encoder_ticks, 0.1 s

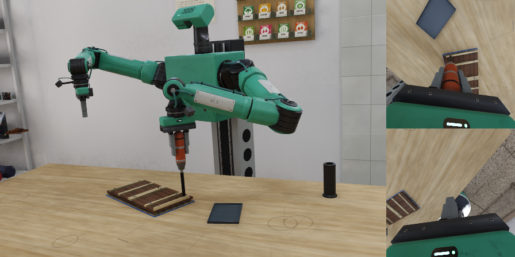R joints 122 56 -115 113 -74 85 77, 519 -291 273, 0 0 -100, -41 -91 0, 0. L joints 59 56 -49 111 78 -109 112, 536 326 190, 0 0 -100, 90 -43 0, 34. Torso joints 593. Base. Camera 1435 1323 528, -68 -70 -19, -70 71 -8
3432,2686,734,3337,1210,3016,2925,0,2718,2680,1492,3312,2941,803,3323,34,593,0,0,2048

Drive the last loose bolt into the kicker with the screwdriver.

3432,2685,735,3336,1210,3016,2925,0,2713,2681,1491,3314,2936,810,3322,0,593,0,0,2048
